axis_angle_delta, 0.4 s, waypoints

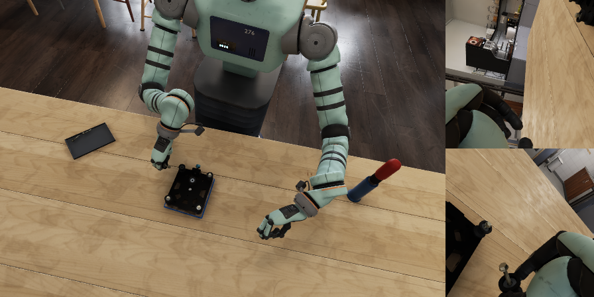R 525 -92 856, -2 -9 -100, 99 -17 -1, 5, tips 13 26 105, 13 49 106, 6 38 53. L 638 266 884, 58 -2 -81, -46 82 -35, 5, tips 14 -27 90, 15 -53 91, 5 -36 62. Base. Camera 846 158 1554, -53 -12 -84, -32 94 7

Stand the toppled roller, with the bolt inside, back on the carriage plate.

right position: 1.4 3.3 0.2; rotation: 0.79 -0.26 -0.56 25.1; gripper: 0.0; thumb: 0.1 1.0 -0.3; index: 0.1 -0.9 -0.3; middle: 0.0 0.0 0.0
left position: 0.0 0.0 0.0; rotation: 0.72 0.69 0.10 0.3; gripper: 0.5; thumb: 0.0 0.0 0.0; index: 0.0 0.0 0.0; middle: -0.1 0.0 0.0
base: 0.0 0.0 0.0
